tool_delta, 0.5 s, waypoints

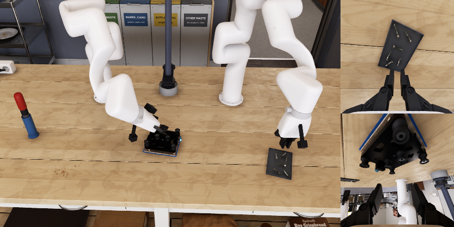R -54 811 937, 53 71 46, -61 -7 79, 62. L 448 833 851, -7 100 3, -100 -7 -6, 13. Camera 936, 0 63 78, 100 1 0

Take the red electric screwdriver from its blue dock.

R530575424508503563503 L524506519489490408497
